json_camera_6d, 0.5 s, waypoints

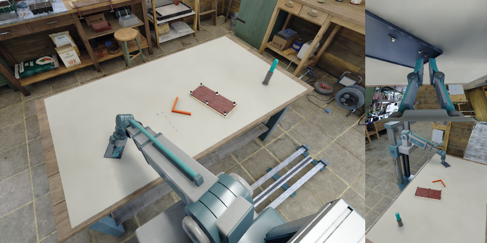R -368 171 966, -40 76 51, 57 65 -50, 10. Base. Camera 902, 0 -61 -79
{"arm": {"position": [-0.368, 0.171, 0.966], "rotation": [0.713, -0.091, 0.696, 0.574, 0.645, -0.504], "gripper": 0.010}, "base": [0.000, 0.000, 0.000]}

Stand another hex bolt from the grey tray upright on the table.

{"arm": {"position": [-0.367, 0.174, 0.972], "rotation": [0.715, -0.088, 0.693, 0.570, 0.647, -0.506], "gripper": 0.010}, "base": [0.000, 0.000, 0.000]}
